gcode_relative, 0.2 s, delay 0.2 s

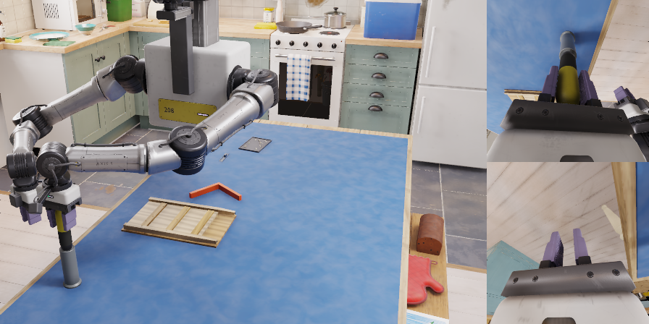R 480 -330 80, 0 0 -100, 26 96 0, 21. L 611 -88 191, 0 -1 -100, -1 -100 1, 32. Base. Camera 1513 772 877, -85 -34 -41, -38 93 0

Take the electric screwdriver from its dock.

T1 G91 G1 X0.0 Y0.0 Z8.0 A0.0 B0.0 C0.0 S43.7
T2 G91 G1 X0.0 Y-0.2 Z13.0 A0.0 B0.0 C0.0 S0.0
